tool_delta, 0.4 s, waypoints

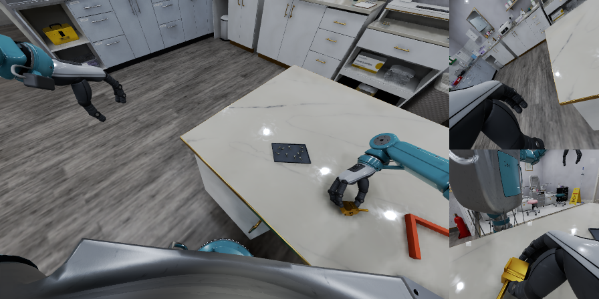R 411 513 136, -5 67 -74, -100 0 6, 37, tips 15 20 124, 21 72 125, 4 73 125. L -304 265 322, -1 100 0, -27 0 -96, 60, tips 15 -9 124, 21 -85 125, 5 -84 125. Base. Camera 537, 0 82 57, 100 0 0

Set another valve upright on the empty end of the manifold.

R512504475500493507485t502523495i500484496m500492498 L500500500500500500499t500499500i500500500m500500500 B500500500
